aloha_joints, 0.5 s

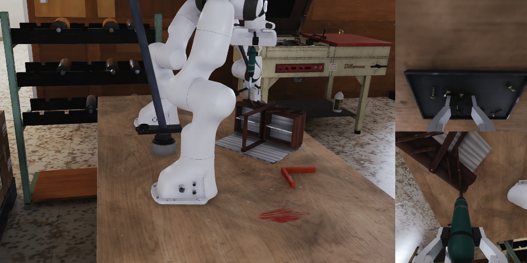R joints 33 16 26 92 -7 73 -15, 422 169 376, 0 0 -100, -97 26 0, 30. L joints -24 36 1 120 -2 24 -21, 589 580 16, 0 0 -100, 0 100 0, 10. Camera -231 -1581 674, 22 91 -34, 98 -22 3
[-0.423, 0.634, 0.025, 2.090, -0.036, 0.415, -0.373, 0.12, 0.581, 0.286, 0.449, 1.607, -0.125, 1.278, -0.259, 0.38]

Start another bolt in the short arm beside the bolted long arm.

[-0.423, 0.633, 0.025, 2.090, -0.036, 0.415, -0.373, 0.12, 0.582, 0.284, 0.449, 1.611, -0.130, 1.274, -0.259, 0.00]
